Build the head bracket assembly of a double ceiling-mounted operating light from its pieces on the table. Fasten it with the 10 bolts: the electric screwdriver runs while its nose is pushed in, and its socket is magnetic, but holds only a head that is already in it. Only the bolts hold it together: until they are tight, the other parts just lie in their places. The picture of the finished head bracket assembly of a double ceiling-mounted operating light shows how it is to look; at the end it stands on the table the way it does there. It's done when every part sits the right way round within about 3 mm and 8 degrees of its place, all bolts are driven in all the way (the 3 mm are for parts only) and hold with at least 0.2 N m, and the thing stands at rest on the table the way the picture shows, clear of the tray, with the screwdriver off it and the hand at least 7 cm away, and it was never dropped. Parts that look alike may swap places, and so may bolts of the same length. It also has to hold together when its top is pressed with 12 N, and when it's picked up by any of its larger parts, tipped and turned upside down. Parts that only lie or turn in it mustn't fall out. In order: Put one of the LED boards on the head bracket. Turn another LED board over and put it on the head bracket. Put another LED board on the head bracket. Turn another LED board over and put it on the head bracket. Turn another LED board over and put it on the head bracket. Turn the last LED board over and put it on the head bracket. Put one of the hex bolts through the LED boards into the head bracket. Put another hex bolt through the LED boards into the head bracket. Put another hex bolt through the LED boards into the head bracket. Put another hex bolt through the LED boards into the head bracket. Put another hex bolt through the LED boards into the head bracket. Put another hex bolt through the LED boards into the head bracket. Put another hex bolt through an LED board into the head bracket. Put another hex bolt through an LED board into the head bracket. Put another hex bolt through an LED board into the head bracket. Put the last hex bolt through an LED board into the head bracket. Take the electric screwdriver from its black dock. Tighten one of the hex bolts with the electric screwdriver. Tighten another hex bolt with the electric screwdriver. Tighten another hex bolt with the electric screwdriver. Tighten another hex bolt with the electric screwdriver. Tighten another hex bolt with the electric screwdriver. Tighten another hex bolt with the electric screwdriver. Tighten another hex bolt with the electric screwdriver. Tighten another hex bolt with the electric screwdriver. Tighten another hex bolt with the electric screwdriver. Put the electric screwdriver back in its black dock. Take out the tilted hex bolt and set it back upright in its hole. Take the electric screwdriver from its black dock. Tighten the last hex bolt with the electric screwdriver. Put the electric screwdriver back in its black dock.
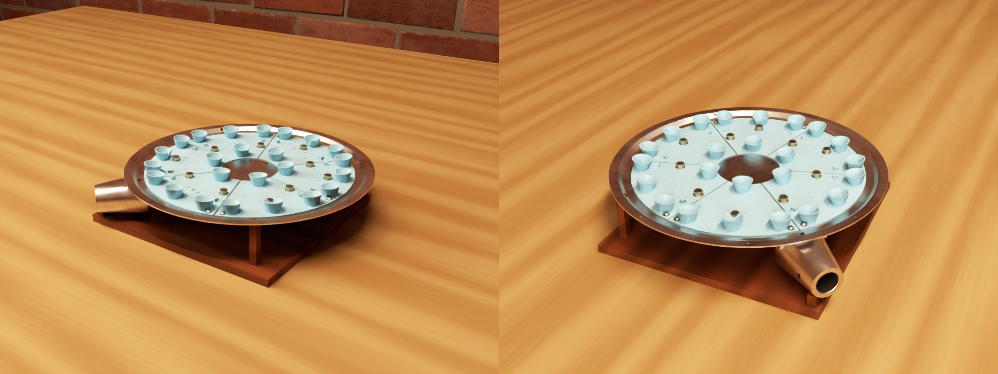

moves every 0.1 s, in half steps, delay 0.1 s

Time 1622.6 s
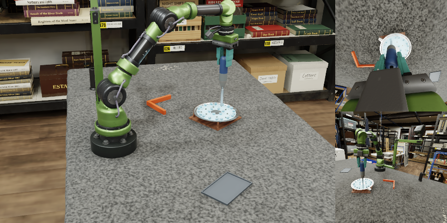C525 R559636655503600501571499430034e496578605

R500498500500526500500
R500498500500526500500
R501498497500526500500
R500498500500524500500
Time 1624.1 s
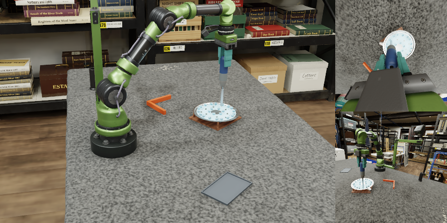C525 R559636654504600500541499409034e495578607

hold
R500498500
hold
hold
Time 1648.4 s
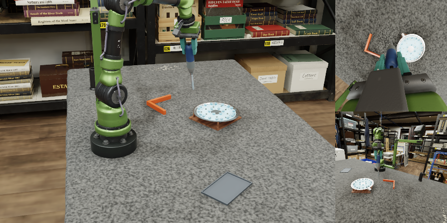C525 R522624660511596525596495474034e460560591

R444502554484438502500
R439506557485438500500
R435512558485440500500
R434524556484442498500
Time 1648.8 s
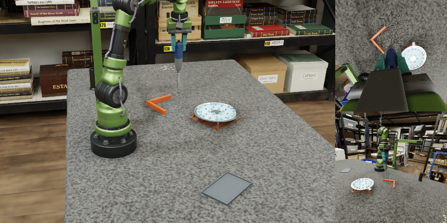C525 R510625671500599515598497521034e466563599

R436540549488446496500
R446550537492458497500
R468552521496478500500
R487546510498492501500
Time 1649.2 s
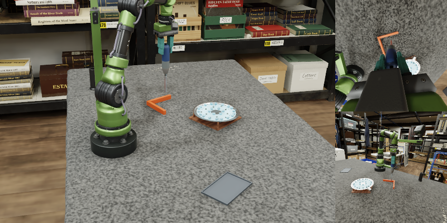C525 R497633682498600504582499557034e468566608

R497538503
R498528501
R500518500
R500512500
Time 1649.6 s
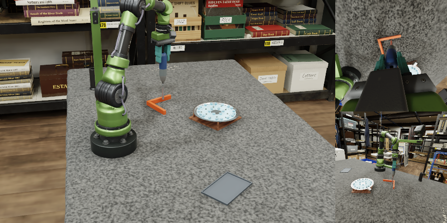C525 R495642683498600503580500560034e470567610

R500510500
R500508500
R501504502
hold
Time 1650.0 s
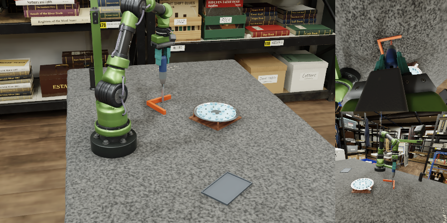C525 R495645683498600503580500560034e470567610

R500498500
hold
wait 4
R499498503503500501500
R497498503506500504500
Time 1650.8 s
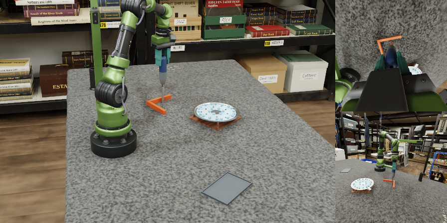C525 R495645683498600504580500560034e470567611

R497498503507500506500
R499498503509500505500
R496498506512500508500
R495496509515498511500
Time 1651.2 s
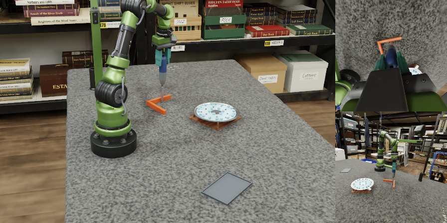C525 R495645683495600507580499560034e470567609

R495494509516498513500
R494494507516500513500
R492496507518500512500
R492496507519500514500
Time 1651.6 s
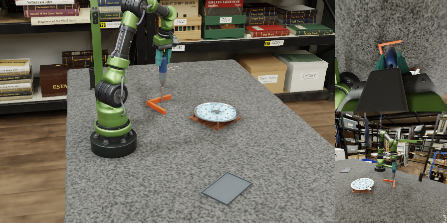C525 R495645684490598514580500560033e471566607

R495496509519500514500
R495496509518500512500
R495496509518500512500
R494496507516500513500
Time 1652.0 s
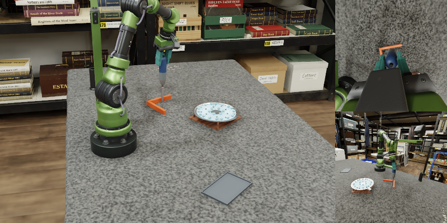C525 R494645685483596524580499560033e471566605

R494496507516500513500
R493496505519498514500
R493496505519498514500
R495496504517500515500
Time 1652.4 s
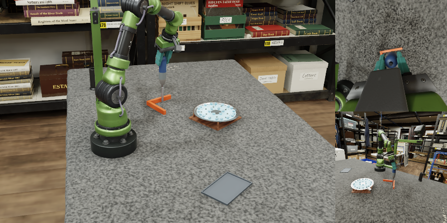C525 R494644685477592532580499560033e472565603

R496496506517500515500
R496498506516500513500
R493498505518500512500
R495498504516498513500
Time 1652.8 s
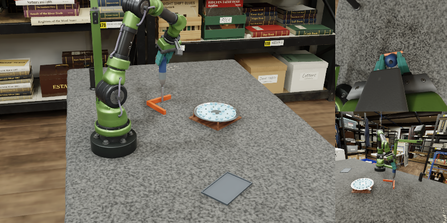C525 R494644685472588539580499560033e473565601

R495500504517498515500
R493500505518500512500
R493500505518500512500
R494500507518500512500
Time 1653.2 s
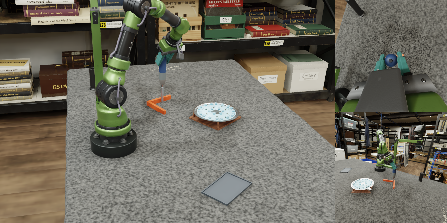C525 R493644685466582546580499560033e474565599

R496502506516500513500
R495502504516498513500
R495500504519498514500
R495500504517500515500
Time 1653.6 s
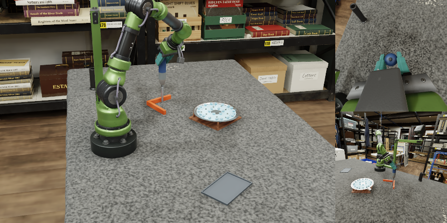C525 R493643686461576553580499560033e476565598

R495500504516500513500
R498498501513498512500
R500496496510500509500
R503492490
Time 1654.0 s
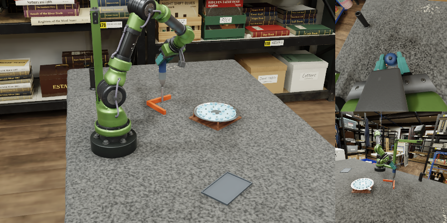C525 R494643685457569558580499560034e478566597

R506488489
R507490491
hold
R501498497
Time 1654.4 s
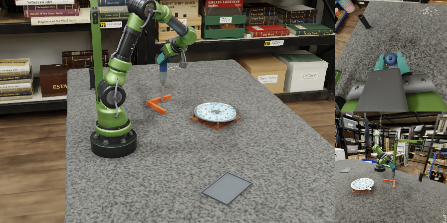C525 R495641683455567560580500560034e478566596

hold
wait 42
R500496500
R500488500
R500478500
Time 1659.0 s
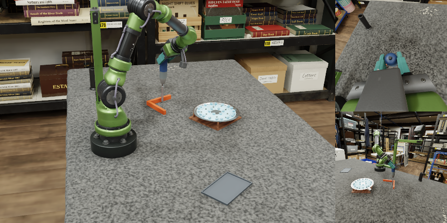C525 R495641683455567560580500560034e478565595

R501472502
R501466502
R491456506503496501500
R481446512505492502500
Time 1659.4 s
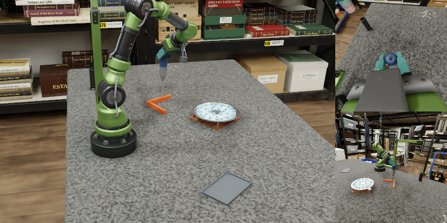C525 R495635683455567560580500560034e476565595

R456440524506486504500
R434438535507480506500
R419444541510474509500
R416454544511472511500
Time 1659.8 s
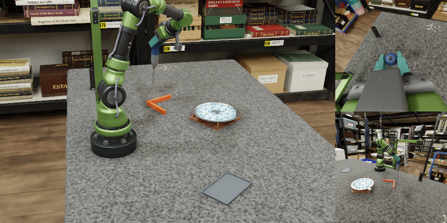C525 R484622689446562556572499570034e473564595

R411462548509472512500
R408466549508472510500
R410470551508472510500
R412474550507472512500
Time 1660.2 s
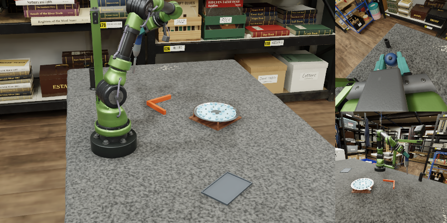C525 R464614700430554546555499584034e476566601

R410478551507472512500
R408482551507472512500
R408486551505472513500
R413494552505474513500
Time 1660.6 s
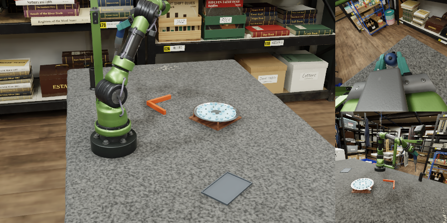C525 R444610711417546532535499594034e481573614

R420508547504476511500
R432522540502480510500
R458530525501488508500
R484532513
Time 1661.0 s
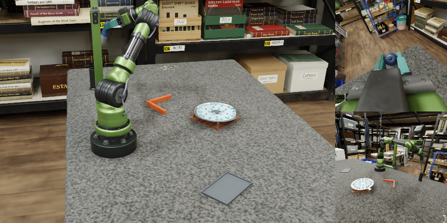C525 R428613720409539517519500598034e481585631

R498520505
R501506502
hold
hold
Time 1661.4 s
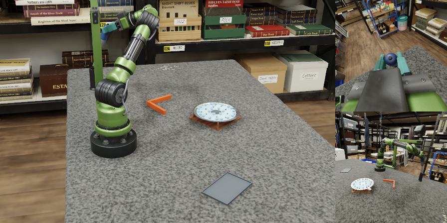C525 R427616721409538517518499598034e481588634

hold
R500498500501498502500
hold
R494504500499500498500
R484512502500500494500
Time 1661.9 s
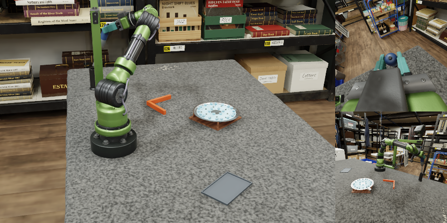C525 R427616721409538517518499598034e481588634

R474520504498500490500
R464524508496500484500
R460524507497500482500
R462526507497500482500
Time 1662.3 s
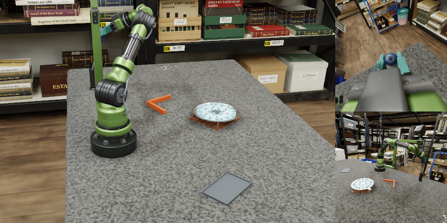C525 R421621723413547515517500598034e477587636

R464530508496500480500
R466532507496500480500
R468534506496500480500
R470534505496502480500
